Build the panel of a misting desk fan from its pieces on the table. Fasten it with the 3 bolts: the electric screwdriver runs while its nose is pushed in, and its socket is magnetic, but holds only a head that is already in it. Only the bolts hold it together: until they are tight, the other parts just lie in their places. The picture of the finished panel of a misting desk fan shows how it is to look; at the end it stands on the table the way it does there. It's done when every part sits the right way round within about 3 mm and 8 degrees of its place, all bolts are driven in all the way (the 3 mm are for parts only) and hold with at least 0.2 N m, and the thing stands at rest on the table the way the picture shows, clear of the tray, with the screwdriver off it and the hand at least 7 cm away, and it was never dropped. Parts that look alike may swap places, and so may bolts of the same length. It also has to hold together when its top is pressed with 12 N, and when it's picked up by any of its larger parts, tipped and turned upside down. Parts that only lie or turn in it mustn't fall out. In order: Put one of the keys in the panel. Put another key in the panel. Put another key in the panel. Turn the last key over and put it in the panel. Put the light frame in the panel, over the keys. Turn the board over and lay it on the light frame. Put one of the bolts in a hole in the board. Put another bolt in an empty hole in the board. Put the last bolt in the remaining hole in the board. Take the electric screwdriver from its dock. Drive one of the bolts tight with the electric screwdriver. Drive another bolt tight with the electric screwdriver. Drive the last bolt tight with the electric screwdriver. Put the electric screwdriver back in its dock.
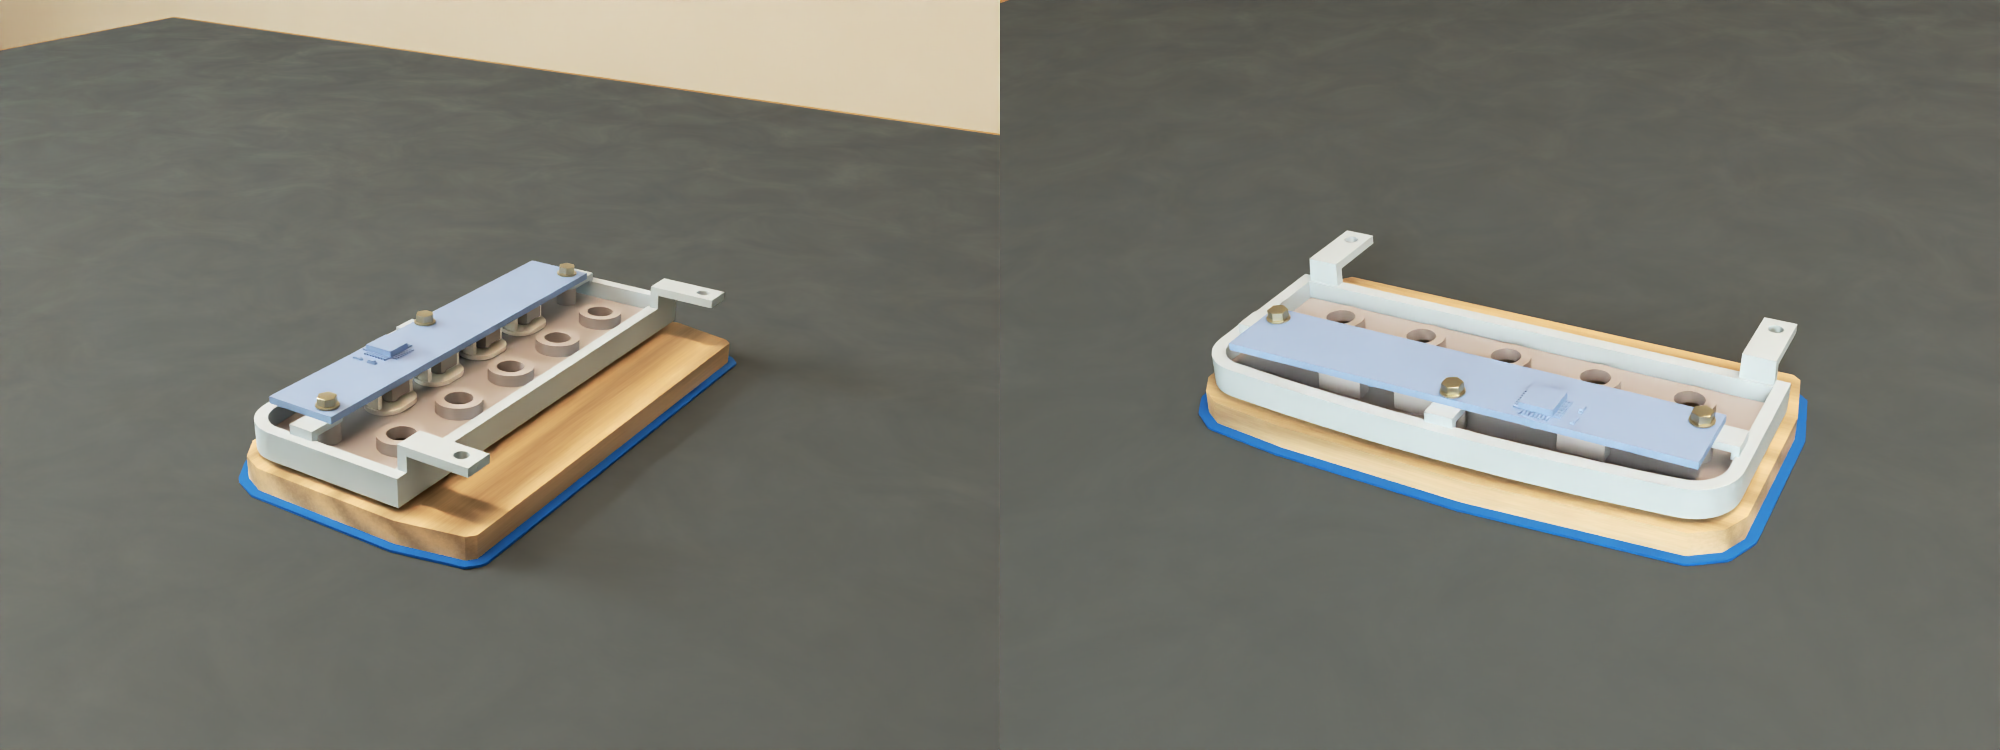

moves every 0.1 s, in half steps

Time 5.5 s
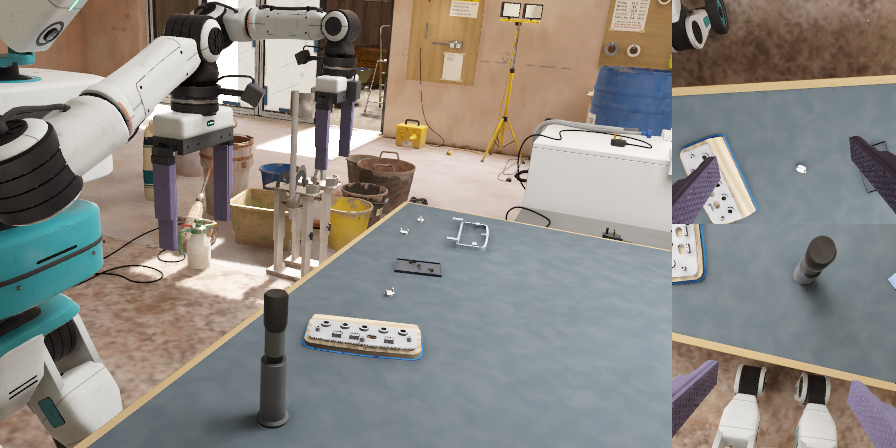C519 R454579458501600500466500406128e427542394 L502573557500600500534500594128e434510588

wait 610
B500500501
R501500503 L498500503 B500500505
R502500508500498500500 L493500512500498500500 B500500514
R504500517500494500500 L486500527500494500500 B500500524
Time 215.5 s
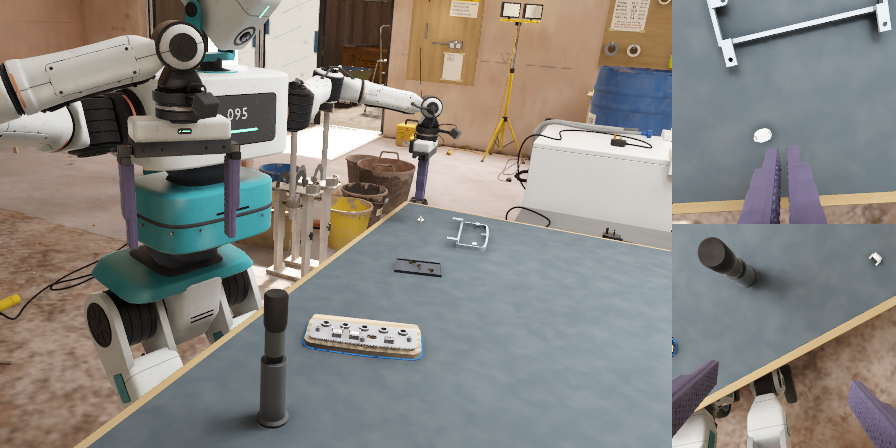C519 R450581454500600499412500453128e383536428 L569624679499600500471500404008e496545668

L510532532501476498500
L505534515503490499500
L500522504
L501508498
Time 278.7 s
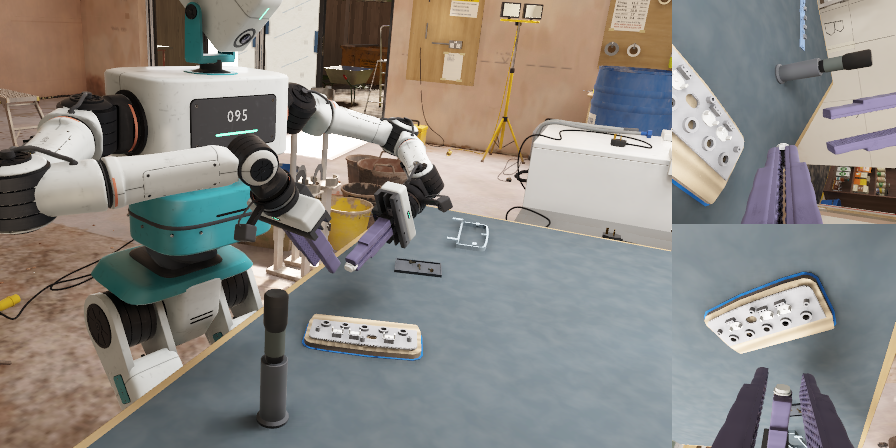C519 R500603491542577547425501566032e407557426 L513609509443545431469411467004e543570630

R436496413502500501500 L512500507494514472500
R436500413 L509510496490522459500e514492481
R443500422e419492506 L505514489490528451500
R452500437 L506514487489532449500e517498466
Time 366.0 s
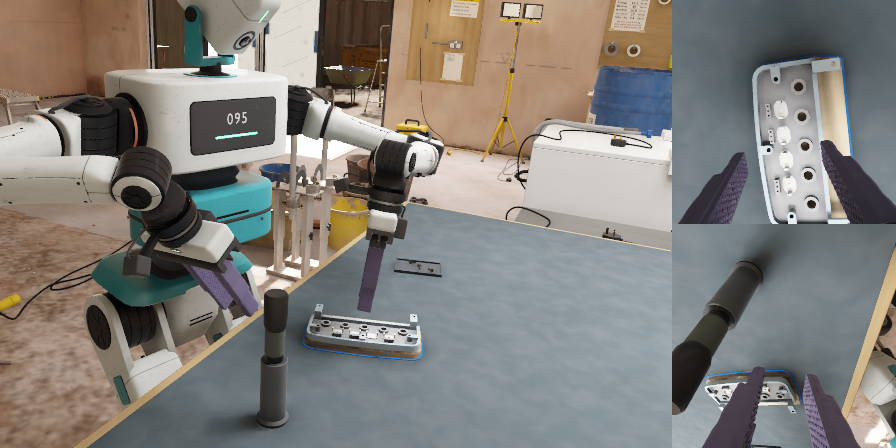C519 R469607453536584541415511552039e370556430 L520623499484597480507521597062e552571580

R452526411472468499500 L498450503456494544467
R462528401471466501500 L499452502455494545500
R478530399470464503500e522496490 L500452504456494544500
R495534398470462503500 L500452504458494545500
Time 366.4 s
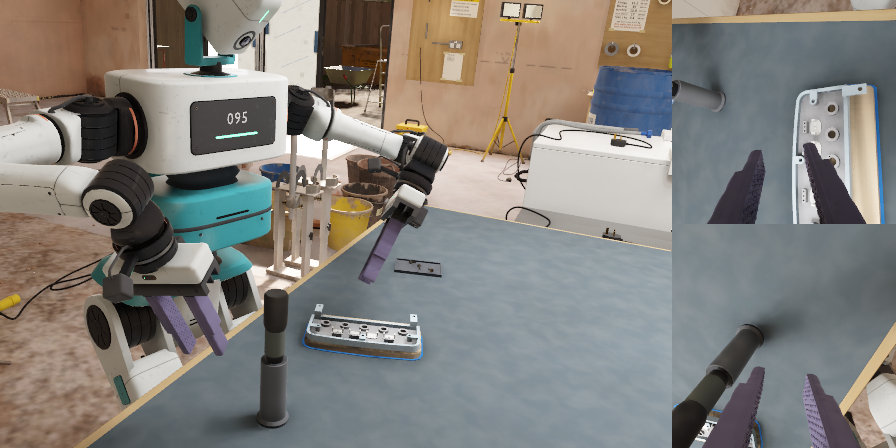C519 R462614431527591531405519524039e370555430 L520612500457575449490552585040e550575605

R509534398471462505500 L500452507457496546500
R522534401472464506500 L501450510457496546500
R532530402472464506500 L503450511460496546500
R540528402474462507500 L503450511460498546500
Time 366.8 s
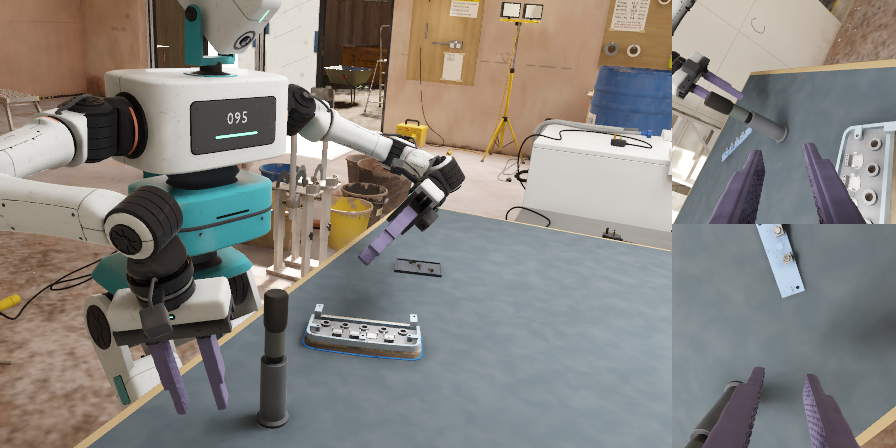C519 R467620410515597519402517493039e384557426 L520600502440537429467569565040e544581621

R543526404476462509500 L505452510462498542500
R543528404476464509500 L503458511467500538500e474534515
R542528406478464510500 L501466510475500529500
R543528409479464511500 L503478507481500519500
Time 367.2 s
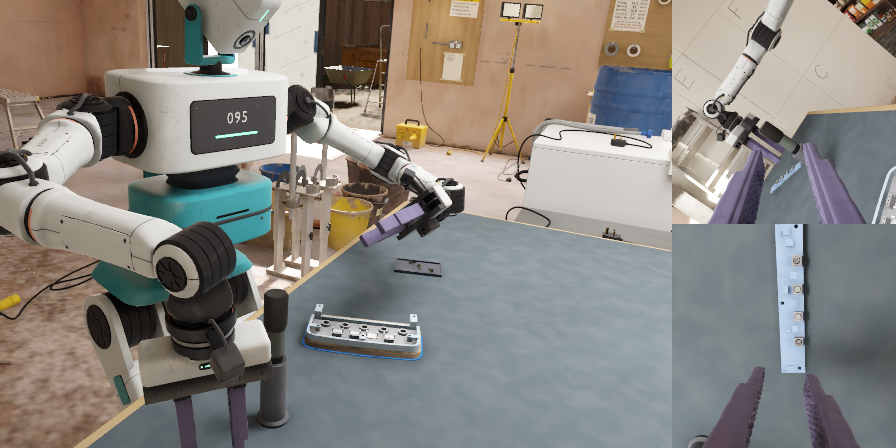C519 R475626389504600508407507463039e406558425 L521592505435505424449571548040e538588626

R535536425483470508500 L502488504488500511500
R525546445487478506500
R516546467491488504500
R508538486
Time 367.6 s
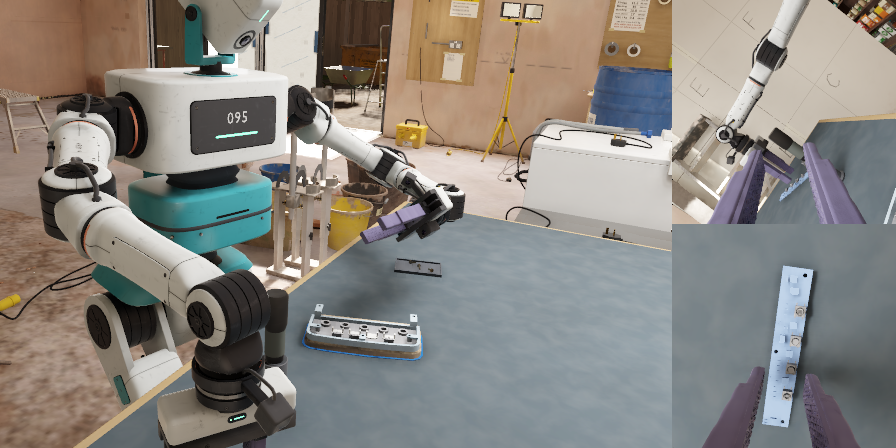C519 R479636380499600501413500450039e424560430 L521591505435500424446571546040e537590626

R503522495
R504508498
hold
hold
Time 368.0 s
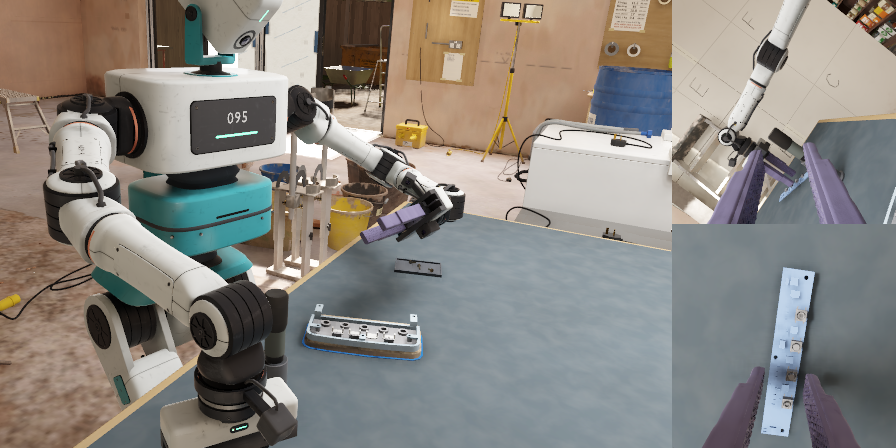C519 R480638379500600500413500451039e425562430 L521591505435500424446571546040e537590626

hold
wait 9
R500506500
R500520500
R501530498500498500500
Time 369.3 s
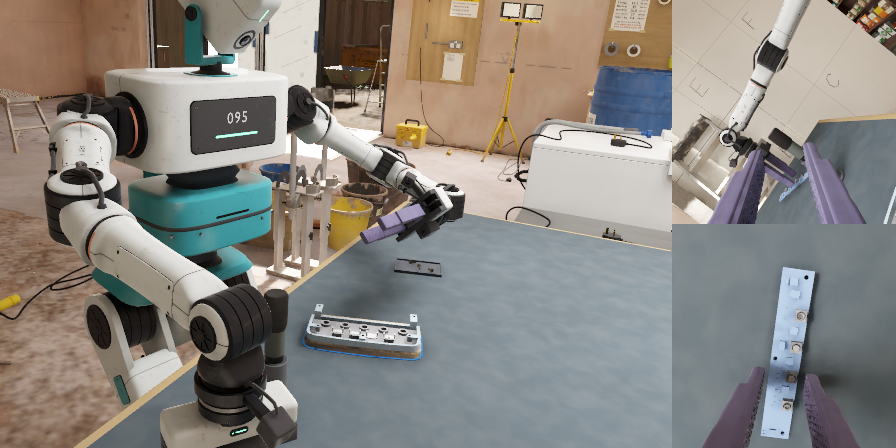C519 R480640379500600500413500451039e425563431 L521591505435500424446571546040e537590626

R503530499
R503520499
hold
hold
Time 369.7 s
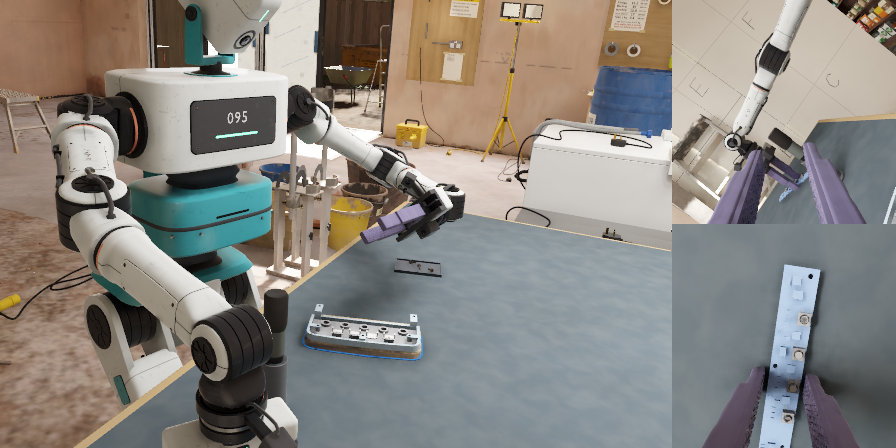C519 R480644379500600500413500450039e428565432 L521591505435500424446571546040e537590626

hold
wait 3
R500500500498500499497
hold
hold
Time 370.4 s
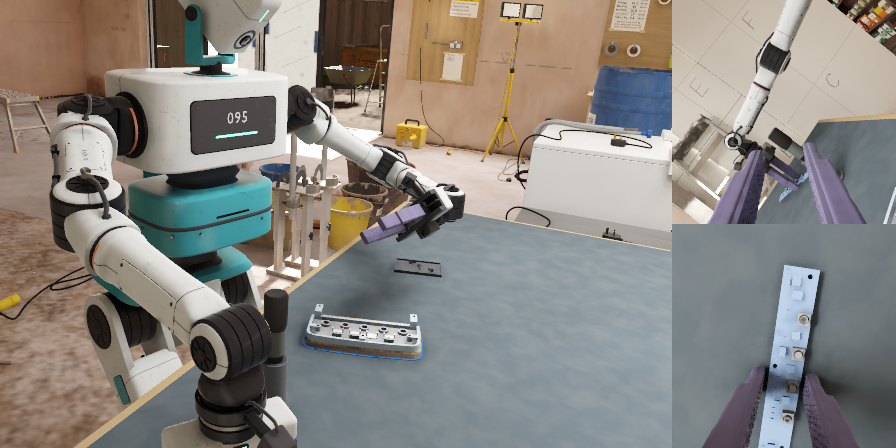C519 R480644379500600499413500450039e426565431 L521591505435500424446571546040e537590626

hold
hold
R500500500502500501497
hold
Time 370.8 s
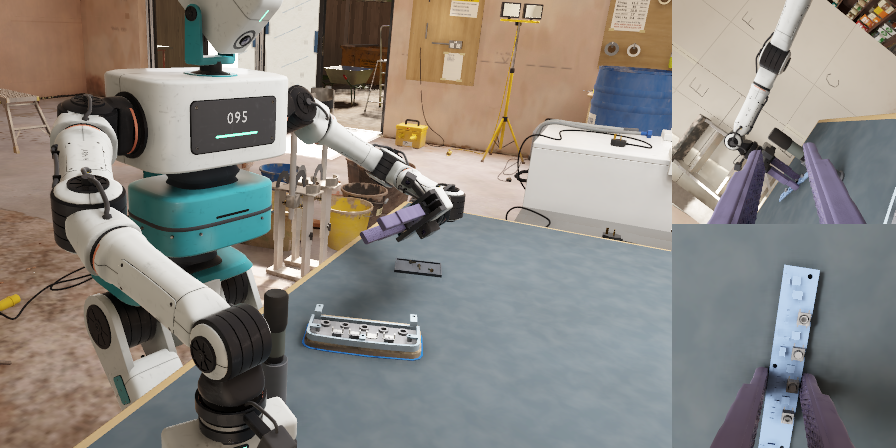C519 R480644379500600500413500450033e427565432 L521591505435500424446571546040e537590626

R502500501500500500497
hold
R498502499500500500497
hold
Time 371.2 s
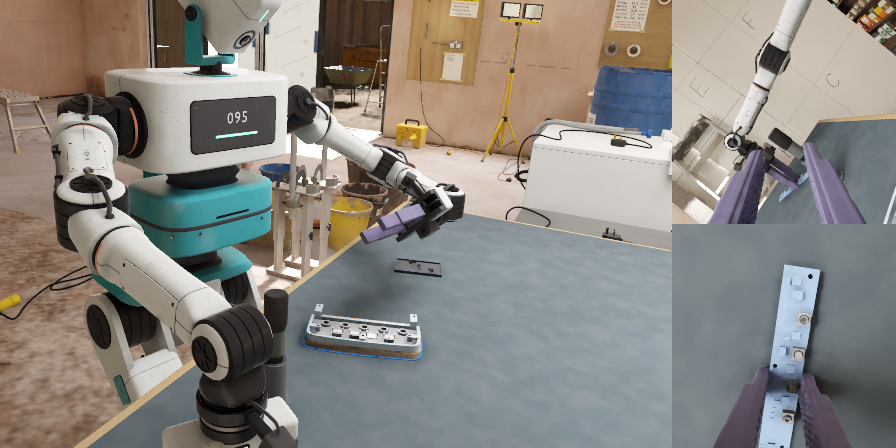C519 R480644379500600500413500450031e427565432 L521591505435500424446571546040e537590626

hold
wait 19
R500496500
R500480500
R502458501
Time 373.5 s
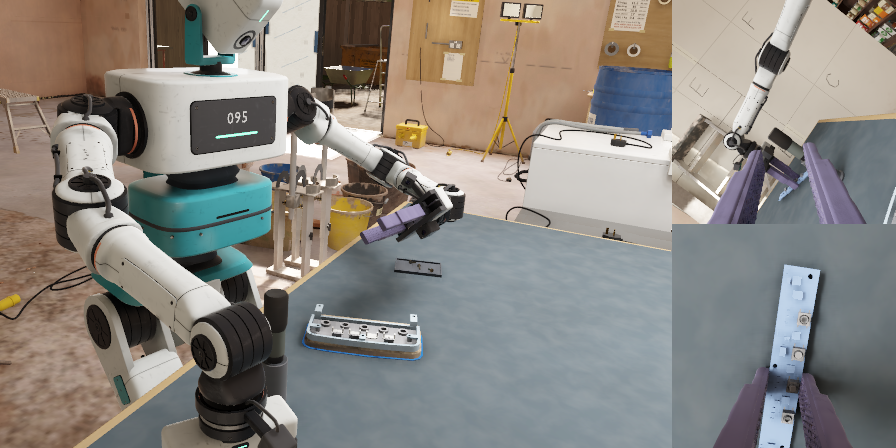C519 R480642379500600500413500450030e426564431 L521591505435500424446571546040e537590626

R504434505
R504416512504502498500
R503408525510504492500
R503408540515504488500
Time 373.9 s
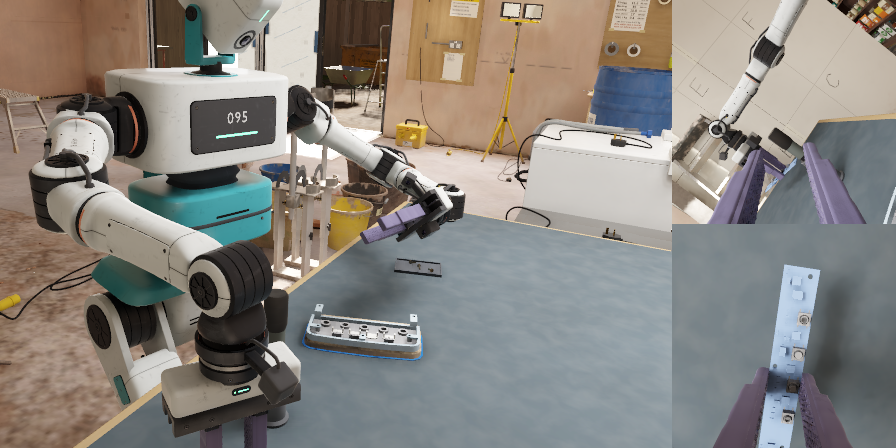C519 R481625382503600503413504451030e421556428 L521591505435500424446571546040e537590626

R504414554518506486500
R507420565525508483500
R508422574529510480500
R512426578529510480500
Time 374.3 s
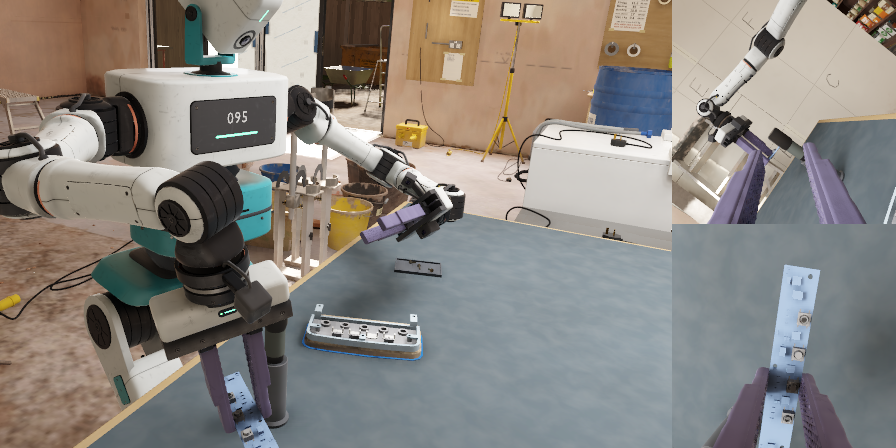C519 R482607396516597518412523459030e409552426 L521591505435500424446571546040e537590626

R514428579529508480500e455492496
R513428581532508480500
R510428582533508481500
R509430581533508481500
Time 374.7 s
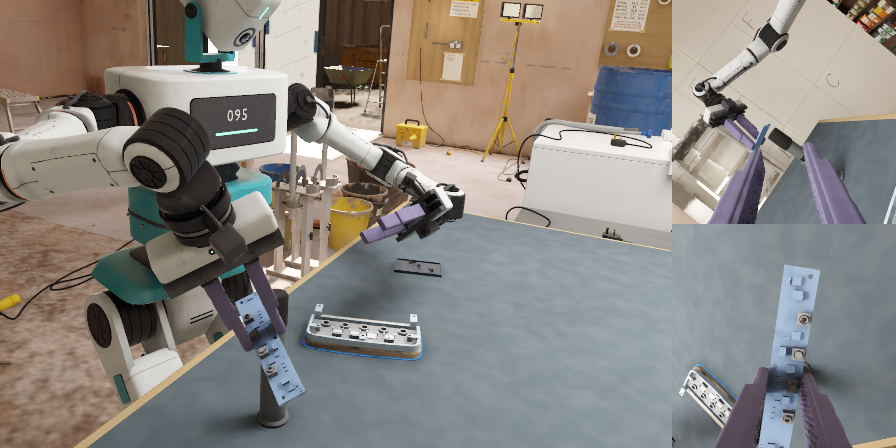C519 R485591413532587537414543472030e400551425 L521591505435500424446571546040e536589626

R509430584536508480500
R511434589537508478500
R512442595540508478500
R511452599543508477500
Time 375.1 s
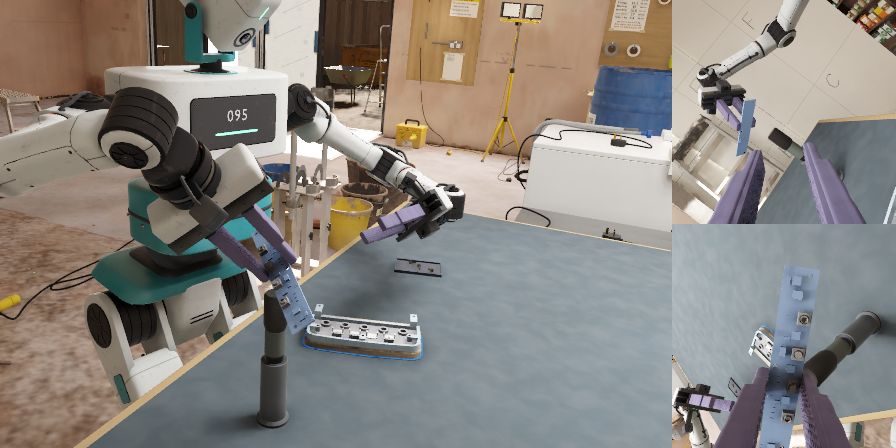C519 R487576432547569555421561491030e389554425 L521591505435500424446571546040e537589626

R510466601545508476500e440526510
R509484602548506476500 Le503504499
R511506599547506477500
R510524593544504478500 L496498495
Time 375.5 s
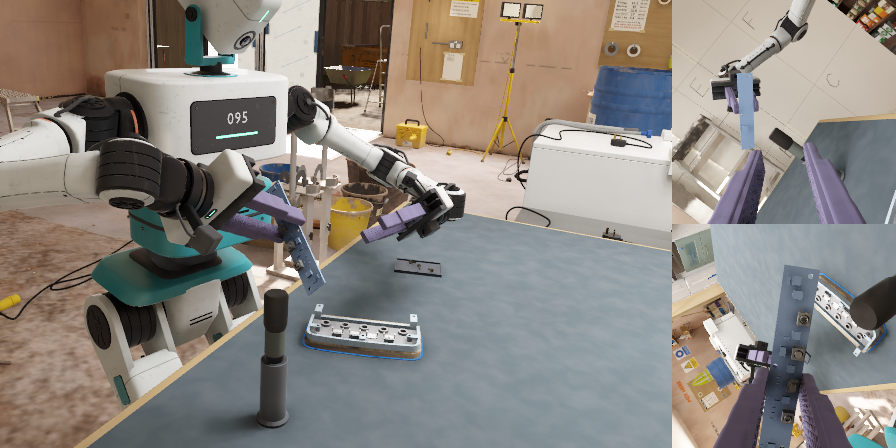C519 R489573455560539570433572517030e377560428 L521590505435500424446571546040e537590626

R506540589542504481500 L485504486
R507542584539504482500 L473502471
R511542580536502484500 L459500456499500502500
R519536575529500487500 L451502446
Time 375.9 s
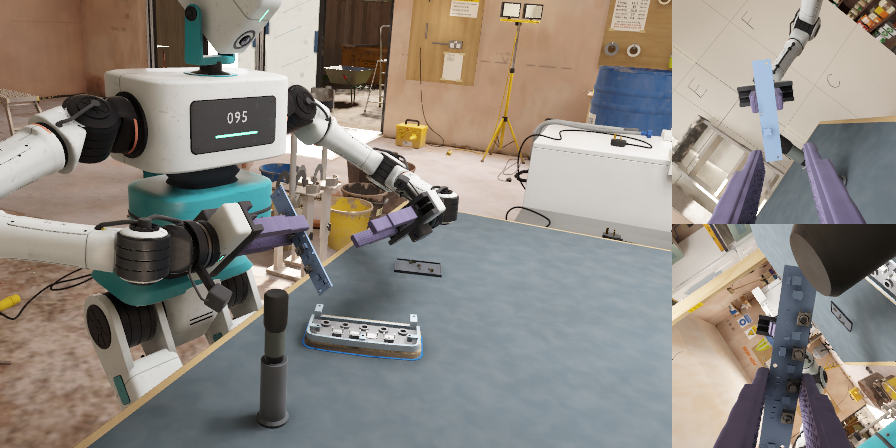C519 R490581474565509576444572540030e372570431 L516591499435499424446571546040e537593622

R526524564520500491500 L455502448
R528510553510500495500 L460500454
R525504539 L472500466
R517502525 L482498479
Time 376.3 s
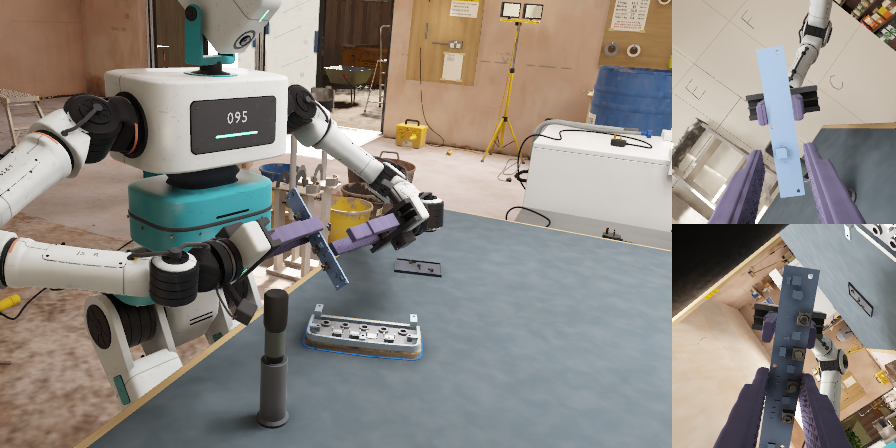C519 R496585486565498576447571547030e377578432 L507591489435499424446571545040e537597614

R510500511 L492500490
hold
L500500500
hold
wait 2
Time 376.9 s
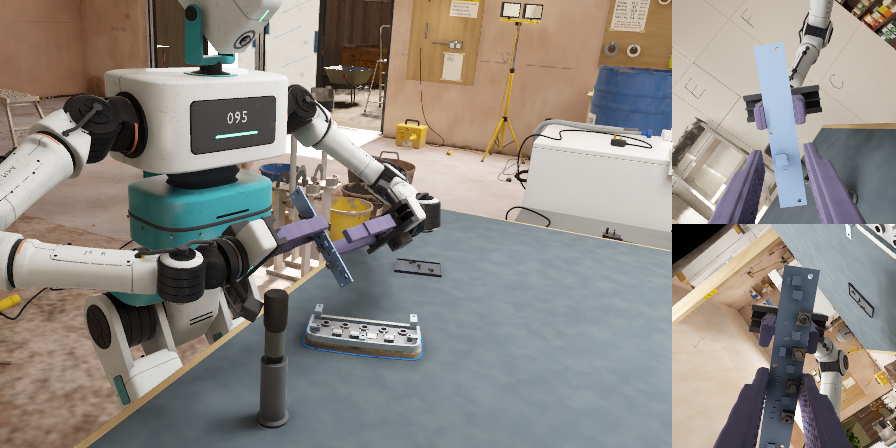C519 R497585487565498576447571547030e378579432 L506591487435499424446571545040e537597613

hold
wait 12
L492500490
L479500477500502500500
L474498474
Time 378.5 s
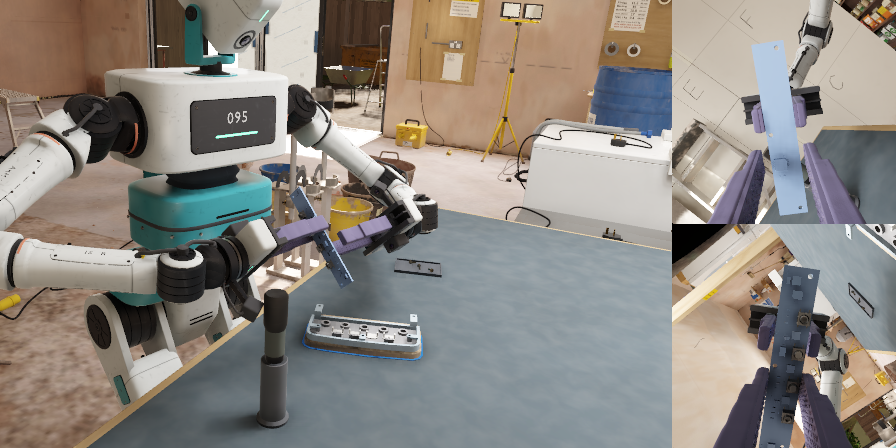C519 R497585487565498576447571547030e378579432 L503591484434499424446571546040e537598610

L477498476
L486500484
hold
hold
L500500500500500500497
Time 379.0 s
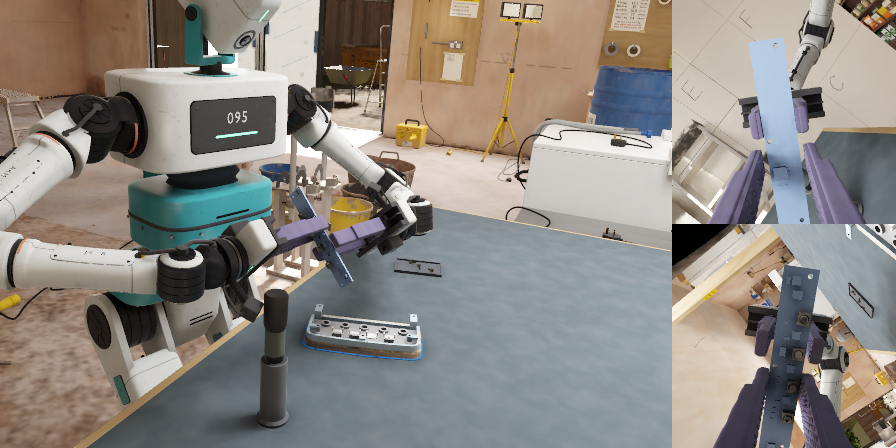C519 R497585487565498576447571547030e378579432 L500591482434499424446571546040e537599607

L500500500
hold
hold
L500500500500500500497
hold
